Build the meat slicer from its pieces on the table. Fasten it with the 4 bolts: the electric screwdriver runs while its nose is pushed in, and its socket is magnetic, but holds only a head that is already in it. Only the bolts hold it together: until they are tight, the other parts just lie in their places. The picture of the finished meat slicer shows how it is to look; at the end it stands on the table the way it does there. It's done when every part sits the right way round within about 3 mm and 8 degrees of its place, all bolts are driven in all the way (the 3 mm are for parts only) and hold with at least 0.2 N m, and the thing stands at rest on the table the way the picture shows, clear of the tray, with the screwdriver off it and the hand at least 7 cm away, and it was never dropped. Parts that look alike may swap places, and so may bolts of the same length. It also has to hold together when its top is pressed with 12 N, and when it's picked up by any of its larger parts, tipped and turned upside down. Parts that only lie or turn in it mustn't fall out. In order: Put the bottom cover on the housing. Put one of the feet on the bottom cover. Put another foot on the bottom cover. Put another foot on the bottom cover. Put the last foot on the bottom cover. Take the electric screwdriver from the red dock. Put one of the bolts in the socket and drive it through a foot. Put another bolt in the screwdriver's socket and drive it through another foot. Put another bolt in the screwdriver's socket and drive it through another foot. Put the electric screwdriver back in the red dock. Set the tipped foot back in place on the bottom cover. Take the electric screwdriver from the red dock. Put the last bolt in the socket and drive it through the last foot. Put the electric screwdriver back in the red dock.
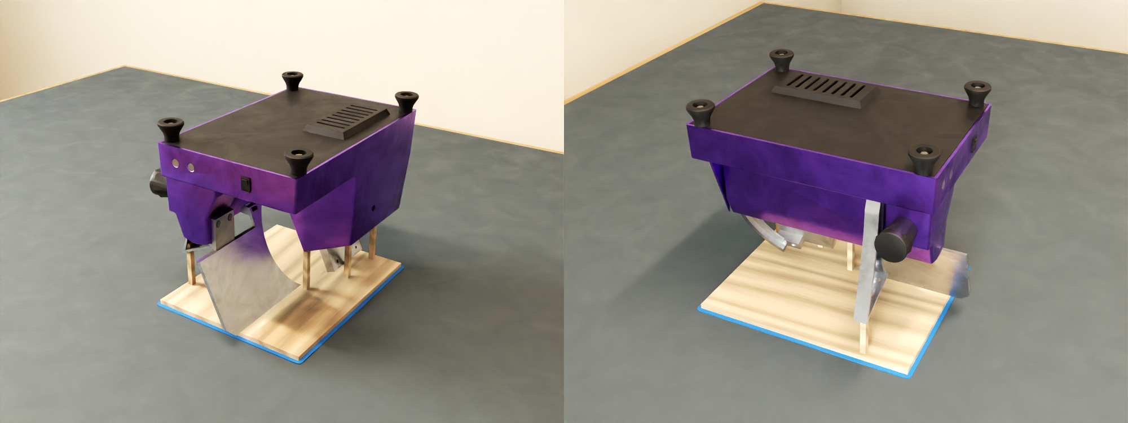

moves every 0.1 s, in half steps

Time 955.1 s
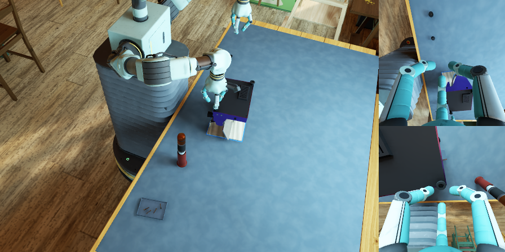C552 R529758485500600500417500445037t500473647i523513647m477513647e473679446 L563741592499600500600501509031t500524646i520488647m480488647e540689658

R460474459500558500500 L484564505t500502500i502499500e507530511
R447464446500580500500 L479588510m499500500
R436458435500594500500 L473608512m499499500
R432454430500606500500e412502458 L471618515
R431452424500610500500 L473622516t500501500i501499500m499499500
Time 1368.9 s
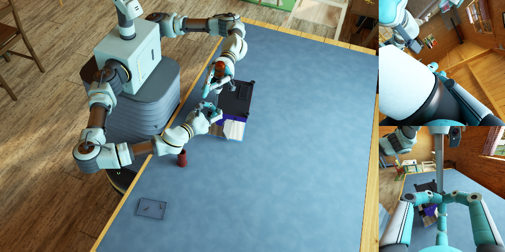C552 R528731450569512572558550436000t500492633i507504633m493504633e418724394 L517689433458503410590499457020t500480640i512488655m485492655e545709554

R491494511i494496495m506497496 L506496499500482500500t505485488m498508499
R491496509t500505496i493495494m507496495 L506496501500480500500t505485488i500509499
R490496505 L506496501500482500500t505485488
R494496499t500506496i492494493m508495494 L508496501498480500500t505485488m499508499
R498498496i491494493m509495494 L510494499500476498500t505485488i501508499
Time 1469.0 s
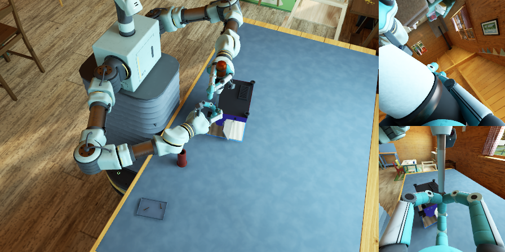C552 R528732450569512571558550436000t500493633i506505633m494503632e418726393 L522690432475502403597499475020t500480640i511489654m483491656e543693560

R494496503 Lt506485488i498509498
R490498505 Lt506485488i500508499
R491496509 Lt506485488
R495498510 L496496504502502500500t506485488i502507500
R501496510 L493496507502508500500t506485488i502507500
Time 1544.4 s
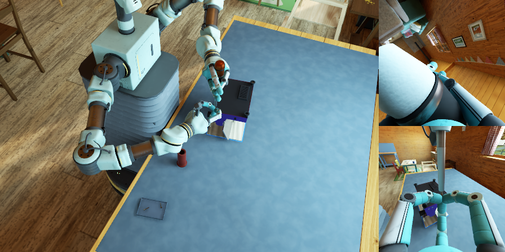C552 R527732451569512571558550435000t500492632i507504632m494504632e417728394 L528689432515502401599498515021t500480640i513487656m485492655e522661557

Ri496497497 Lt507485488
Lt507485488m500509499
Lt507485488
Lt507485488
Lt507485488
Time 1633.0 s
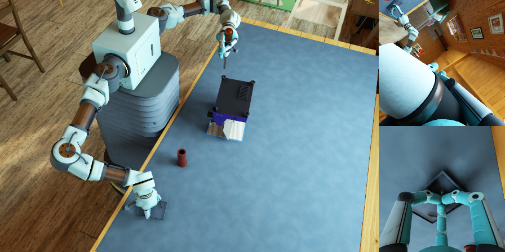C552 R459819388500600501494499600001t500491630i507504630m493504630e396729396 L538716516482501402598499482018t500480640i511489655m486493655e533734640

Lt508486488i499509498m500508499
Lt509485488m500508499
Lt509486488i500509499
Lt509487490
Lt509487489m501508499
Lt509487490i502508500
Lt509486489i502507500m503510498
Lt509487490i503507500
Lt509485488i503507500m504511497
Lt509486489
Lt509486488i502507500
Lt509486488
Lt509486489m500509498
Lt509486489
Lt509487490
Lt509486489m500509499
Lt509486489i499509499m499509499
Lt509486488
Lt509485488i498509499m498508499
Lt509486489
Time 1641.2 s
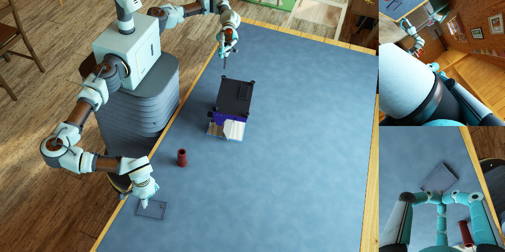C552 R459794387500600501494499600000t500492631i507504631m493504631e390725398 L538716516482501402598499482019t500480640i511490653m485491656e533734640

Lt509486489i503504501
Lt509485488i501505501m501510498
Rm504498498 Lt509485488i501505500m504512497
Lt509486489i500506500m506514496
Lt509485488m508514495
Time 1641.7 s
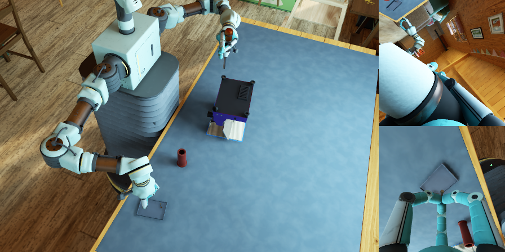C552 R459794388500600501494499600000t500492632i507504632m493504632e390725398 L538716516482501402598499482021t500480640i513488655m484490656e533734640

Lt509486489m502511497
Lt509485488i500506500m500511497
Lt509486489m499510497
Lt509485488
Lt509486489m503512496
Lt509486488m499510497
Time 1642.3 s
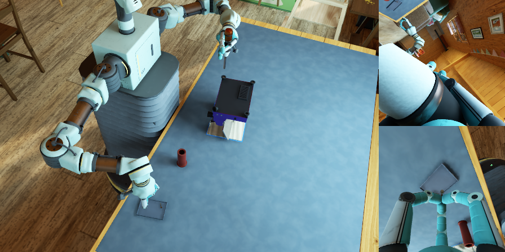C552 R459794388500600501494499600000t500492632i507504632m493504632e390725398 L538716516482501402598499482021t500480640i515485656m487494654e533734640

Lt509486489i497510498m497508499
Lt509486489m496507500
Lt509486489m495505500
Lt509486489i499509499m496506500
Lt509486489m496506500
Lt509486488m495505501
Lt509486489i499509499m496505500
Lt509486489m498506500
Rt500504497 Lt509487490
Ri498498499 Lt509486489i499510499m499506500
Lt509486489m501507499
Lt509485488m500507499
Lt509485488i499510499
Lt509486489i499510499m500507499
Lt509485488i497511498
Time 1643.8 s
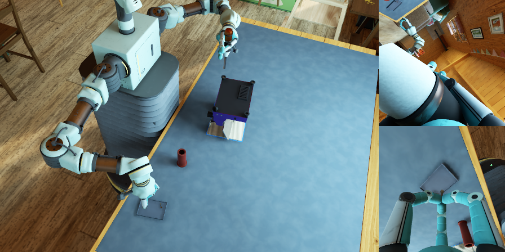C552 R459794388500600501494499600000t500492632i507504632m493504632e390725398 L538716516482501402598499482021t500480640i513487656m485492655e533734640

Lt509486489
Lt509486488
Lt509486489i499511498
Lt509486489
Lt509486489
Lt509486488
Lt509486489i500509499
Lt509486489i500508499m499508499
Lt509486489
Lt509486488
Lt509486489
Lt509486489
Lt509487490i500507499
Lt509486489
Lt509485488
Lt509485488i501506500m499509499
Lt509486489i502506500
Lt509486489
Lt509485488i500507500
Lt509486489
Lt509485488
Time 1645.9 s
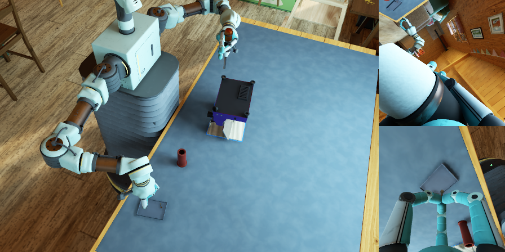C552 R459794388500600501494499600000t500492632i507504632m493504632e390725398 L538716516482501402598499482023t500480640i516486656m484492656e533734640

Lt509486489i500508499
Lt509485488i498509499
Lt509486489m500509499
Lt509485488
Lt509486489i497510498
Lt509485488i496511498
Lt509486489i497510498m502510498
Lt509485488i496511498
Lt509486489i496510498
Lt509485488i497510498
Lt509486489
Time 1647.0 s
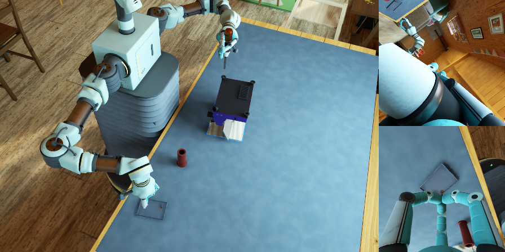C552 R459794388500600501494499600000t500492632i507504632m493504632e390725398 L538716516482501402598499482019t500480640i510489654m485492656e533734640

Lt509485488
Lt509486489
Lt509485488
Lt509486489i500508499
Lt509485488i501508499
Lt509486489m500509498
Lt509485488
Lt509486489i502508500
Lt509486488i503507500m499509499
Lt509486489m500509499
Lt509486489m499509499
Lt509486489i501509500m498508499
Lt509486489i500509500
Lt509486489i500509499
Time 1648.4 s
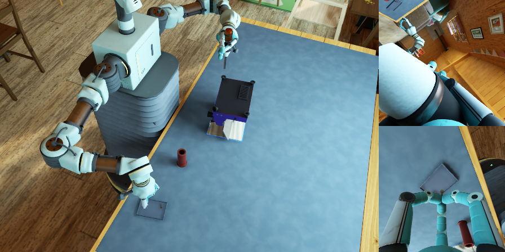C552 R459794388500600501494499600000t500492632i507504632m493504632e390725398 L538716516482501402598499482022t500480640i516486656m485492655e533734640

Lt509485488i501508499
Lt509485488i497511498
Lt509486489
Lt509486489
Lt509485488
Lt509486489i497511498
Lt509485488i498511498
Lt509486489i496512497
Lt509485488i498511497m498508500
Lt509486489i496512497
Lt509485488i498510497
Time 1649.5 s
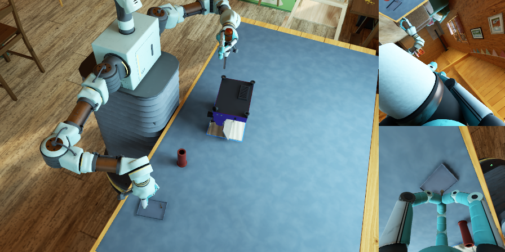C552 R459794388500600501494499600000t500492632i507504632m493504632e390725398 L538716516482501402598499482022t500480640i512488655m482490657e533734640

Lt509486489i500509497m499508499
Lt509485488m501509499
Lt509486489i503507499m502510498
Lt509486488i506505501m503510498
Lt509486489i507504502m501509498
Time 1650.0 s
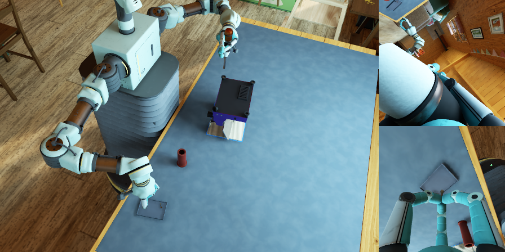C552 R459794388500600501494499600000t500492632i507504632m493504632e390725398 L538716516482501402598499482020t500479638i510490653m483491656e533734640

Lt509486489m502510498
Lt509486489i505505501m502510498
Lt509486489
Lt509486489
Lt509486488
Lt509486489i502506501
Lt509486489
Lt509486489i500507500
Lt509486489i497509498
Lt509486488i497509498
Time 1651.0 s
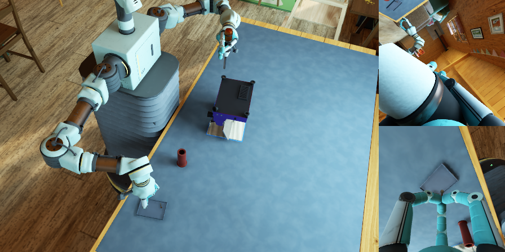C552 R459794388500600501494499600000t500492632i507504632m493504632e390725398 L538716516482501402598499482020t500480639i513488655m485492655e533734640

Lt509486488i497509498
Lt509486489
Lt509487490i499508499m499508499
Lt509486489i499508499
Lt509486488
Lt509486489
Lt509486489
Lt509486489
Lt509486488i500507500
Lt509486489
Lt509486489i500508499
Lt509487490m499508499
Lt509486489
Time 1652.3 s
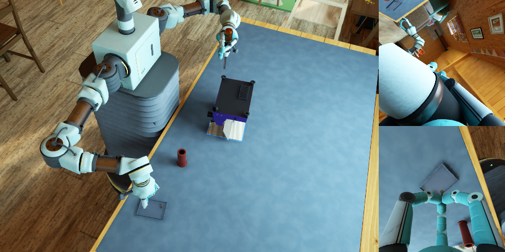C552 R459794388500600501494499600000t500492632i507504632m493504632e390725398 L538716516482501402598499482020t500480640i512488655m485492655e533734640

Lt509485488
Lt509485488
Lt509485488
Lt509485488m498508499
Lt509486489i501508500
Lt509486488
Lt509486489
Lt509486489i501508499
Lt509486489i499509499
Lt509485488i500509499
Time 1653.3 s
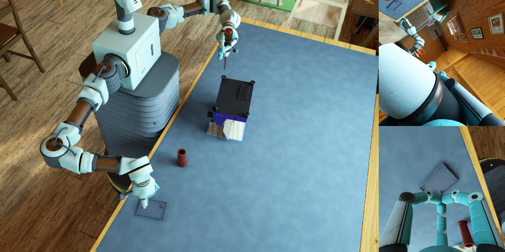C552 R459794388500600501494499600000t500492632i507504632m493504632e390725398 L538716516482501402598499482021t500480640i513487655m485492655e533734640

Lt509486489i498510498
Lt509486488
Lt509486489i497511498
Lt509486489
Lt509486489
Lt509486489
Lt509486489m499508500
Lt509485488i500509499
Lt509485488
Lt509486489i501509499
Lt509486489m503510498
Lt509485488i501508500
Lt509486489
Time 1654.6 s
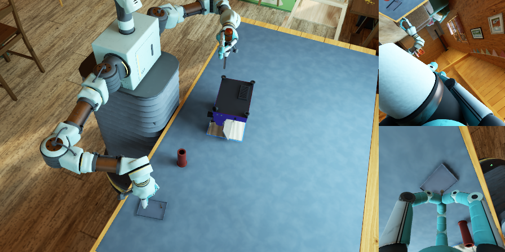C552 R459794388500600501494499600000t500492632i507504632m493504632e390725398 L538716516482501402598499482022t500480640i513488655m483491656e533734640

Lt509485488
Lt509486489
Lt509485488i496511498
Lt509486489i495512497m500508499
Lt509485488
Lt509486489i498509498
Lt509485488m500509499
R504498500498498498500 Lt509486489
R515496493493494493500 Lt509485488i500508499
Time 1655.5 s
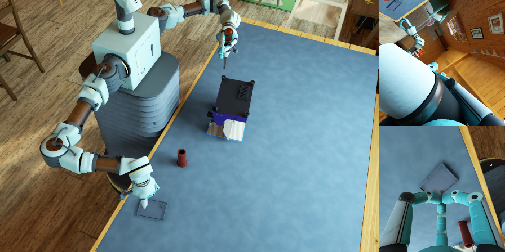C552 R459794387500600500494500600000t500492632i507504632m493504632e390725398 L538716516482501402598499482023t500480640i511489655m480489657e533734640

R529496483489492487500 Lt509486489m503510498
R538492477484488483500 Lt509485488
R546490472480486480500 Lt509486489
R553486469478482476500 Lt509485488m502510497
R559482467474480474500 Lt509486489i501508500m503510497
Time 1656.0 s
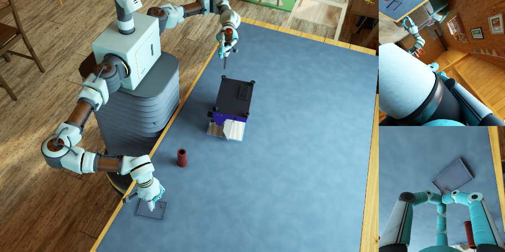C552 R466794383510599492487509599000t500492632i507504632m493504632e391725397 L538716516482501402598499482020t500480640i511489654m483491656e533734640

R565476464471478472500 Lt509486488i501507500m503510497
R571470464469474471500 Lt509486489i502507500
R577464465467470469500 Lt509486489
R581458467463466467500e512494497 Lt509486489m499508499
R586450470461464465500 Lt509486488m498507499
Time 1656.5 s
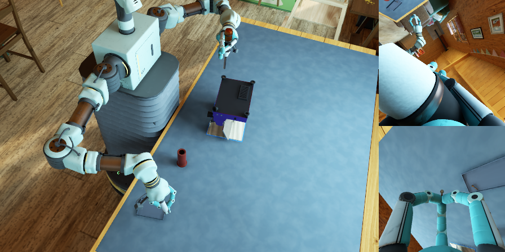C552 R483788374535590475473536589000t500492632i507504632m493504632e393725397 L538716516482501402598499482018t500480640i513487656m488494654e533734640

R588444476457460466500 Lt509486489m498507500
R589436482455458466500 Lt509486489m497507500
R587430490453454466500 Lt509486489
R588424498451452466500 Lt509486488m500508499
R585420509449450466500 Lt509486489m500508499
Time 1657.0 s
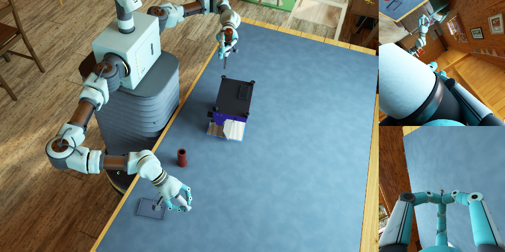C552 R502775370563569465461568563000t500492632i507504632m493504632e395725396 L538716516482501402598499482020t500480639i513487656m486493655e533734640

R584416521445448467500 Lt509486489i499508499m499508499
R579414533445448467500 Lt509486489
R572414546443446469500 Lt509486488m499508499
R565418556441444471500 Lt509486489m498508499
R556422565441444471500e516498497 Lt509486489
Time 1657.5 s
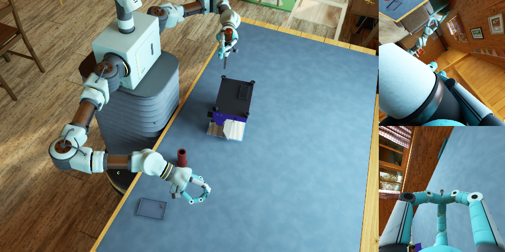C552 R519757376588539472464592516000t500492632i507504632m493504632e398725396 L538716516482501402598499482021t500479638i513487656m486492655e533734640

R549428574441444473500 Lt509486489i499509498
R538434585441444473500 Lt509486488
R530442592442446475500 Lt509486489
R522450594442446477500 Lt509486489
R514458593444448479500 Lt509486489i501507500
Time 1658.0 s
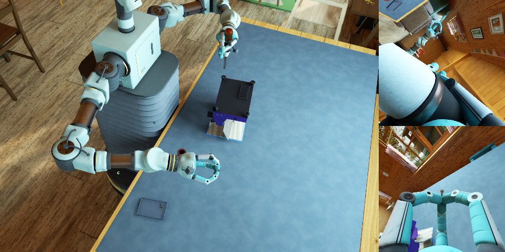C552 R528745392598517495482594471000t500492631i507504632m493504632e400726395 L538716516482501402598499482019t500479639i511489654m485492655e533733640

R506466592446450481500 Lt509486489
R498476593448450481500 Lt509486489i501507500
R494484589450452482500t500503499 Lt509486488
R489492585454456484500i497498499 Lt509486489
R487498577457458486500 Lt509486489i500508499
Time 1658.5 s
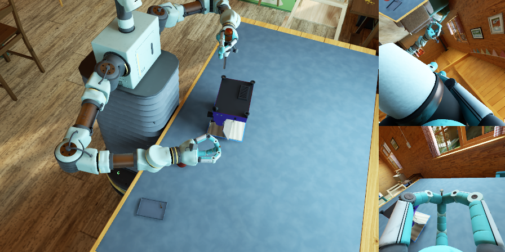C552 R529739413596508527513575435000t500492632i507504632m493504632e402728395 L538716516482501402598499482021t500479638i513488655m485492655e533733640

R482504572461462487500i497498498m504498497 Lt509487490m499508500
R479506562465464489500i497498498 Lt509486488
R479508556467468489500 Lt509486489m499508499
R480508546471472491500 Lt509486489m498508499
R483506536477478494500 Lt509487490
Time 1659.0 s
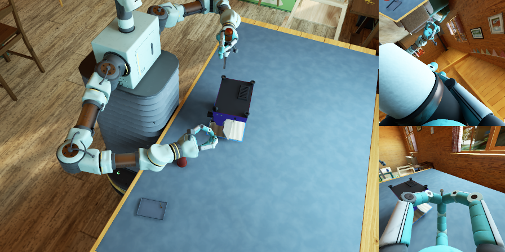C552 R525741426587510548535554424000t500493632i507504632m493504632e403729395 L538716516482501402598499482022t500480639i512488655m483491656e533733640

R488504523 Lt509486489m501509499
R493500511494492499500i496497497 Lt509485488m502510498
Lt509486489m502510498
Lt509486489i501507500m500509499
Rt500502499 Lt509485488m502510498
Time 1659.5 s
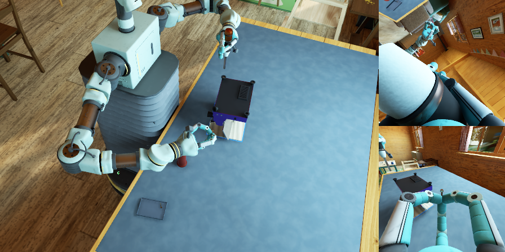C552 R523742429584512553541549423000t500493632i507504632m493504632e403729395 L538716516482501402598499482023t500480640i514487656m482490656e533733640

Lt509486489m502510498
Lt509485488i500508499m501510498
Lt509486489i500508499m502510498
Lt509485488i499508499
Lt509486489i498509499
Lt509485488
Lt509486489m500509498
Lt509485488i499508499
Lt509486489
Lt509485488m500509499
Lt509486489i498509498m498508500
Lt509485488m499509499
Rt500502500i495497496 Lt509486489i497510498m499509499
Lt509485488
Lt509486489i498509498
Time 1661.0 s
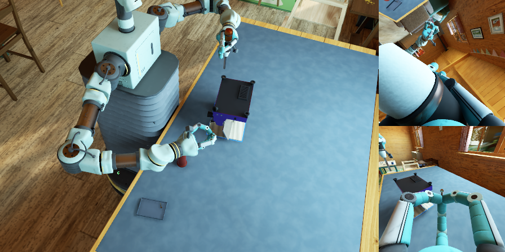C552 R523742429584512553541549423000t500493632i507504633m493504632e403729395 L538716516482501402598499482020t500480640i511488655m484491656e533733640

Rm505497497 Lt509485488i499508499
Lt509486489m500509498
Lt509485488i500508499
Ri495496496 Lt509486489i501508499m501509498
Lt509485488m500509499
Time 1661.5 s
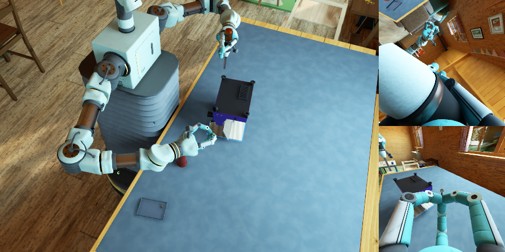C552 R523742429584512553541549423000t500493632i507504633m493504632e403729395 L538716516482501402598499482018t500480640i510489654m486493655e533733640

Lt509486489i502507500m500509499
Lt509485488
Lt509486489i502507500m500509499
Ri495496495 Lt509485488
Lt509486489
Lt509485488m500509499
Lt509486489m499509499
Ri494496495 Lt509485488
Lt509486489m502510498
Lt509485488m504511498
Lt509486489m505512497
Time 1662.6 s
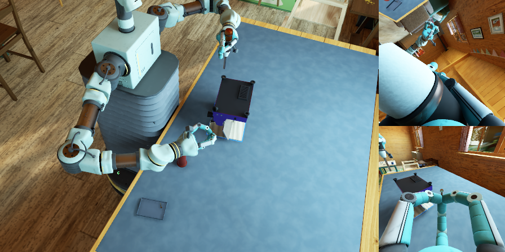C552 R523742429584512553541549423000t500493633i507504633m493504632e403729395 L538716516482501402598499482023t500480640i513488655m481490657e533733640

Lt509485488
Lt509486489m504511497
Lt509485488m505512496
Ri494496494 Lt509486489m503511497
Lt509485488m504511496
Lt509486489m502510496
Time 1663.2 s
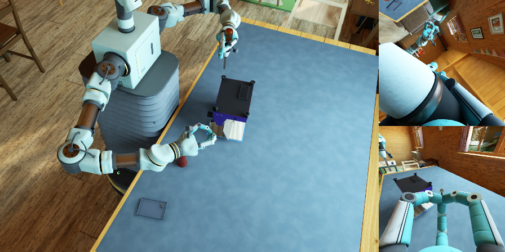C552 R523742429584512553541549423000t500493633i507504633m493504632e403729395 L538716516482501402598499482021t500480640i513488655m484491656e533733640

Lt509485488m501510496
Lt509486489i501508500m500509496
Lt509486488m499508497
Lt509486489m497506499
Lt509486489m494504501
Lt509486489i496511498
